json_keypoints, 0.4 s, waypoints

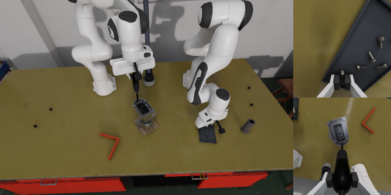R 364 -72 381, 1 -1 -100, 26 -97 1, 33. L 437 362 16, 0 0 -100, 34 -94 0, 9. Camera 969 -6 884, -67 -2 -74, 2 100 -4
{"right": {"points": [363.1, -70.7, 501.2, 357.2, -46.3, 380.9, 370.9, -97.2, 381.5]}, "left": {"points": [436.6, 362.1, 136.1, 441.6, 348.2, 16.1, 431.5, 375.9, 16.1]}}

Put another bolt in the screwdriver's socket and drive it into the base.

{"right": {"points": [364.8, -71.7, 499.7, 359.5, -51.7, 379.5, 370.6, -92.9, 379.8]}, "left": {"points": [437.6, 362.2, 136.1, 441.1, 352.5, 16.1, 434.1, 371.7, 16.1]}}
